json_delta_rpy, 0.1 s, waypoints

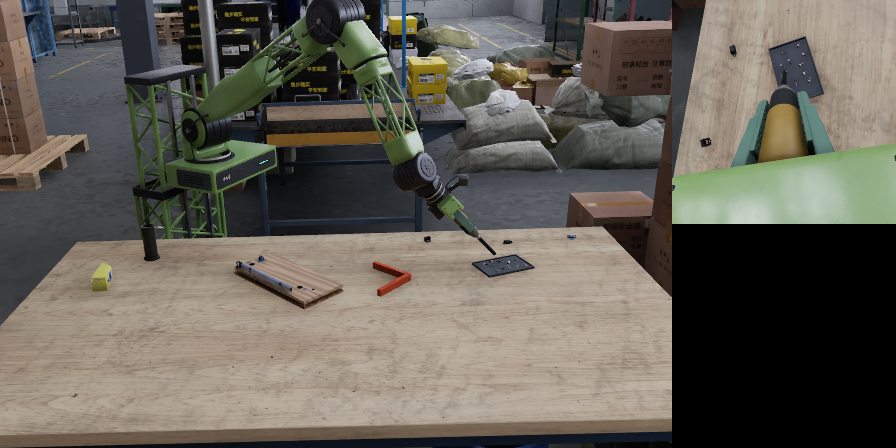R 1008 -20 125, 48 47 -74, 73 -68 3, 34. Base. Camera 1610 -1726 845, -48 80 -37, 86 51 -3

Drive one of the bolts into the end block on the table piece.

{"arm": {"position": {"x": 4.8, "y": -5.7, "z": -12.5}, "rotation": {"roll": 3.5, "pitch": -1.0, "yaw": -4.9}, "grip": 0.22}, "base": {"forward": -0.2, "left": 0.1, "turn_left": 0.0}}
